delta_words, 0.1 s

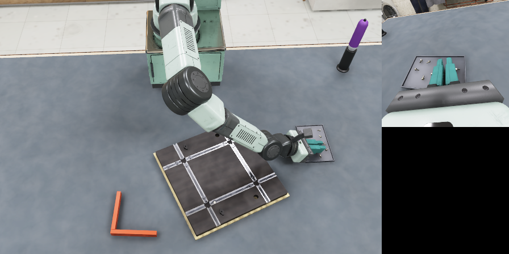R 422 1045 671, 87 42 24, 27 0 -96, 9. Camera 1071, 0 81 58, 100 0 0

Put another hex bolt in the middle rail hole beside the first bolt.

R down 3 tipaway 0 open 1
